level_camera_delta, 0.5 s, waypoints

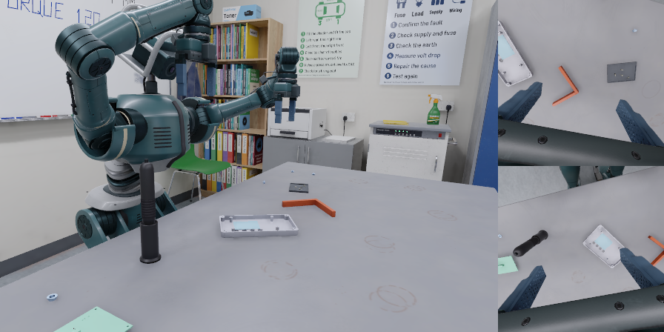R -133 -2 870, -1 100 0, 47 0 88, 110. L 129 84 1166, 0 100 0, 48 0 88, 110. Base. Camera 379, 1 22 98, 100 -2 0

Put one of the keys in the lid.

R502517467500520500460 L494525524500473500458
